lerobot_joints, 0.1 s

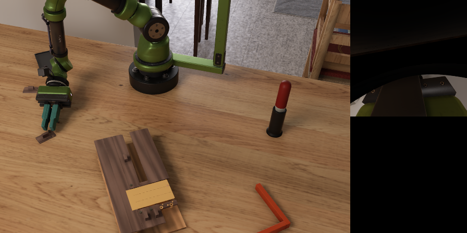R joints 51 47 -10 129 78 91 -20, 339 -208 29, 91 24 -34, -25 97 0, 12. Camera 1050 395 856, -70 -21 -68, -29 96 1
{"j1.pos": 51.4, "j2.pos": 46.8, "j3.pos": -10.4, "j4.pos": 129.2, "j5.pos": 78.2, "j6.pos": 90.6, "j7.pos": -20.3, "grip.pos": 13}

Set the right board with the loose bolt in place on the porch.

{"j1.pos": 50.9, "j2.pos": 44.2, "j3.pos": -11.6, "j4.pos": 129.6, "j5.pos": 76.5, "j6.pos": 89.4, "j7.pos": -17.8, "grip.pos": 13}
